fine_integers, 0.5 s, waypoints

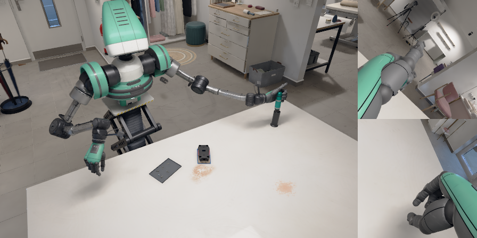R 428 -380 882, 2 -4 -100, 63 -78 5, 5, tips 15 32 124, 15 62 126, 6 44 74, -9 40 66, -21 39 59. L 678 684 987, 92 38 1, 38 -92 0, 0, tips 65 -96 79, 22 -54 81, 5 -52 83, -12 -52 83, -30 -58 84. Base. Camera 1316 -553 1738, -67 47 -58, 60 80 -4
42838,-38021,88235,29177,10274,44,521,1542,3242,12441,1541,6165,12575,625,4361,7378,-946,4015,6584,-2138,3887,5907,67821,68395,98685,-19999,-3963,-20133,0,6501,-9590,7920,2233,-5402,8079,500,-5239,8276,-1210,-5223,8331,-3039,-5759,8401,0,0,0

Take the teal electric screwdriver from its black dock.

42764,-38087,88247,29176,10278,65,558,1532,3247,12444,1538,6169,12574,626,4362,7388,-945,4016,6595,-2133,3886,5914,67814,68227,105834,-20096,-3979,-20049,0,6484,-9596,7927,2235,-5332,7803,499,-5050,7897,-1203,-5079,8072,-3032,-5584,8206,2,2,-1
